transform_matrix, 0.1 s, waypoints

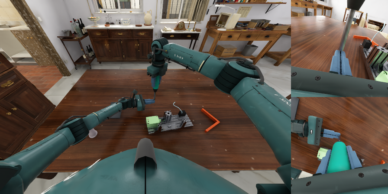R 578 -64 229, 1 1 -100, 66 -75 0, 36. L 577 -53 73, 25 -95 -16, -97 -26 -1, 2. Base. Head 0 45. Camera 111 0 584, 71 0 -71, 0 -100 0
right matrix: 0.747 0.664 0.011 0.578 0.664 -0.748 0.006 -0.064 0.012 0.003 -1.000 0.229; gripper: 0.036
left matrix: 0.034 -0.967 0.254 0.577 -0.154 -0.256 -0.954 -0.053 0.988 -0.006 -0.157 0.073; gripper: 0.002
base: 0.000 0.000 0.000
head: -0.001 0.787

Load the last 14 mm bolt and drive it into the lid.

right matrix: 0.644 0.765 0.009 0.577 0.765 -0.644 0.006 -0.063 0.010 0.003 -1.000 0.230; gripper: 0.000
left matrix: 0.034 -0.967 0.253 0.577 -0.152 -0.255 -0.955 -0.053 0.988 -0.007 -0.156 0.075; gripper: 0.000
head: 0.003 0.784
